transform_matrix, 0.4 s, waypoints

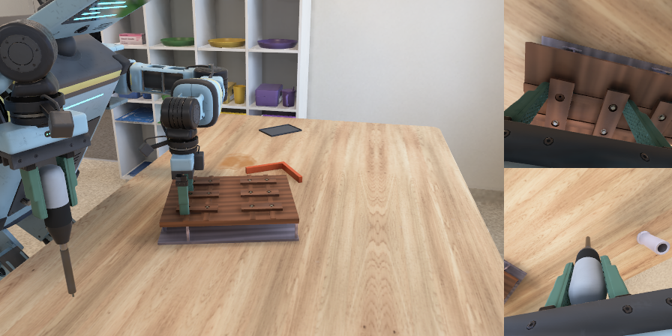R 431 -440 1014, 0 0 -100, -34 -94 0, 36. L 450 -40 832, 0 0 -100, -30 95 0, 104. Base. Camera 837 -894 1286, -24 90 -38, 97 25 -1
right matrix: 0.941 -0.338 -0.004 0.431 -0.338 -0.941 -0.002 -0.440 -0.004 0.003 -1.000 1.014; gripper: 0.036
left matrix: -0.955 -0.297 -0.004 0.450 -0.297 0.955 0.002 -0.040 0.004 0.003 -1.000 0.832; gripper: 0.104
base: 0.000 0.000 0.000

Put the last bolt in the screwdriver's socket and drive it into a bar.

right matrix: 0.941 -0.338 -0.003 0.431 -0.338 -0.941 -0.003 -0.440 -0.002 0.004 -1.000 1.015; gripper: 0.001
left gripper: 0.100
